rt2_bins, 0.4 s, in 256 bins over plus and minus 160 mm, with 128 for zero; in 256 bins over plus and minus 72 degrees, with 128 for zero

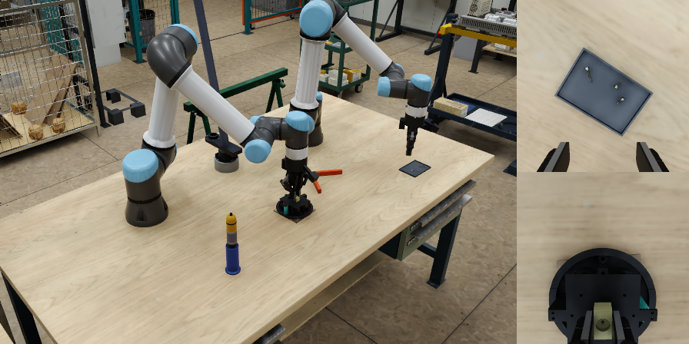R 402 -22 80, 2 0 -100, -2 -100 0, 16. L 506 531 96, -1 -1 -100, 51 -86 0, 60. Camera 1393 -1133 1067, -62 59 -52, 68 73 0

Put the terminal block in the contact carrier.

0 128 128 127 128 128 128 163 128 128 128 128 128 128 75
